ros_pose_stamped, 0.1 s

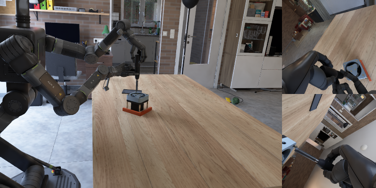R 608 86 223, 97 -23 -2, 23 97 4, 23, tips 14 26 124, 23 64 125, 7 64 124, -10 43 56, -22 42 51. L 609 79 300, 0 4 -100, -88 48 2, 25, tips 15 -25 124, 24 -63 125, 7 -67 124, -10 -43 56, -22 -42 51. Base. Camera 339 -1270 536, 21 93 -31, 98 -20 5
right_pose: {position: {x: 0.6078, y: 0.0856, z: 0.2235}, orientation: {x: 0.097, y: 0.707, z: -0.070, w: 0.697}}
right_gripper: {position: 0.0228}
right_thumb: {thumb_x: 0.0138, thumb_y: 0.0263, thumb_z: 0.1239}
right_index: {index_x: 0.0228, index_y: 0.0637, index_z: 0.1253}
right_middle: {middle_x: 0.0070, middle_y: 0.0644, middle_z: 0.1241}
right_ring: {ring_x: -0.0103, ring_y: 0.0431, ring_z: 0.0561}
right_little: {little_x: -0.0217, little_y: 0.0415, little_z: 0.0512}
left_pose: {position: {x: 0.6092, y: 0.0788, z: 0.2995}, orientation: {x: -0.511, y: 0.859, z: 0.017, w: 0.008}}
left_gripper: {position: 0.0249}
left_thumb: {thumb_x: 0.0148, thumb_y: -0.0250, thumb_z: 0.1238}
left_index: {index_x: 0.0236, index_y: -0.0625, index_z: 0.1249}
left_middle: {middle_x: 0.0070, middle_y: -0.0671, middle_z: 0.1242}
left_ring: {ring_x: -0.0101, ring_y: -0.0435, ring_z: 0.0559}
left_little: {little_x: -0.0217, little_y: -0.0416, little_z: 0.0512}
base: {forward: 0.0000, left: 0.0000, turn_left: 0.000}

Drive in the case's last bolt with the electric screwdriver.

right_pose: {position: {x: 0.6071, y: 0.0855, z: 0.2187}, orientation: {x: 0.097, y: 0.710, z: -0.070, w: 0.694}}
right_gripper: {position: 0.0080}
right_thumb: {thumb_x: 0.0212, thumb_y: 0.0609, thumb_z: 0.1099}
right_index: {index_x: 0.0210, index_y: 0.0482, index_z: 0.1200}
right_middle: {middle_x: 0.0055, middle_y: 0.0463, middle_z: 0.1153}
right_ring: {ring_x: -0.0104, ring_y: 0.0434, ring_z: 0.0559}
right_little: {little_x: -0.0210, little_y: 0.0407, little_z: 0.0518}
left_pose: {position: {x: 0.6098, y: 0.0788, z: 0.2949}, orientation: {x: -0.511, y: 0.860, z: 0.020, w: 0.006}}
left_gripper: {position: 0.0100}
left_thumb: {thumb_x: 0.0179, thumb_y: -0.0588, thumb_z: 0.1108}
left_index: {index_x: 0.0210, index_y: -0.0482, index_z: 0.1201}
left_middle: {middle_x: 0.0060, middle_y: -0.0492, middle_z: 0.1174}
left_ring: {ring_x: -0.0103, ring_y: -0.0437, ring_z: 0.0556}
left_little: {little_x: -0.0211, little_y: -0.0408, little_z: 0.0518}
base: {forward: 0.0000, left: 0.0001, turn_left: 0.000}
